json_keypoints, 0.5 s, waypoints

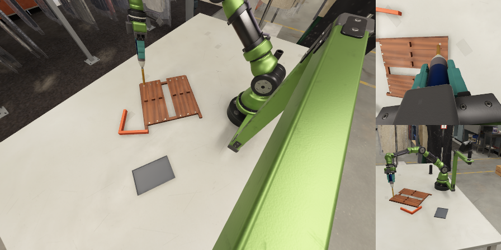R 536 119 171, -4 33 -94, 86 -47 -20, 34. Camera 19 448 528, 28 -38 -88, -80 -59 0
{"arm": {"points": [540.1, 79.8, 284.4, 512.5, 132.2, 176.6, 558.9, 106.6, 165.8]}}

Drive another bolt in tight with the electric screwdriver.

{"arm": {"points": [531.6, 144.6, 299.6, 522.8, 153.9, 179.8, 540.9, 143.3, 179.5]}}
